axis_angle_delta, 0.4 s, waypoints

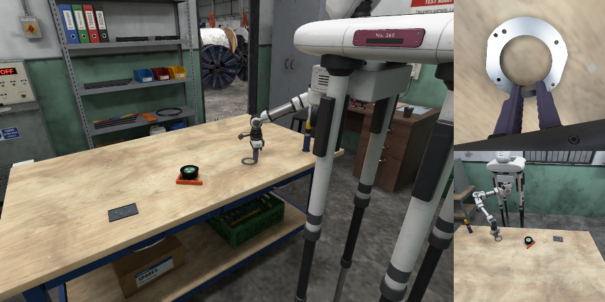R 697 -73 21, 0 0 -100, 89 -46 0, 17. Base. Camera -299 784 678, 75 -50 -42, -56 -83 -2

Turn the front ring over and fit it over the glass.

position: 0.2 2.9 5.4; rotation: -0.05 -0.05 -1.00 1.0; gripper: 0.0
base: 0.0 0.0 0.0
